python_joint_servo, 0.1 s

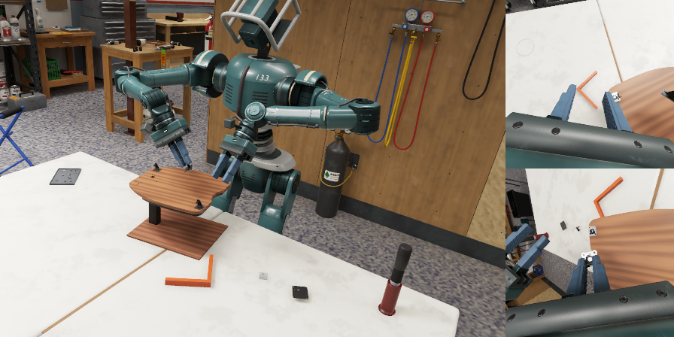R joints 84 33 -85 99 -77 59 46, 460 10 302, 0 61 -79, 26 -77 -59, 11. L joints 100 52 -104 128 -127 68 61, 479 160 309, 63 -11 -77, -36 -92 -17, 44. Torso joints 464. Base. Camera 1336 731 808, -80 -44 -41, -52 85 10
right.servo_j([1.472, 0.578, -1.479, 1.733, -1.351, 1.034, 0.805])
right.gripper.move(0.011)
left.servo_j([1.751, 0.916, -1.809, 2.240, -2.220, 1.190, 1.058])
left.gripper.move(0.044)
torso.move(0.464)
base.move(0.000, 0.000, 0.000)

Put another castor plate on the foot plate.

right.servo_j([1.449, 0.580, -1.497, 1.827, -1.418, 1.027, 0.622])
right.gripper.move(0.000)
left.servo_j([1.682, 1.001, -1.830, 2.181, -2.145, 1.140, 1.072])
torso.move(0.465)
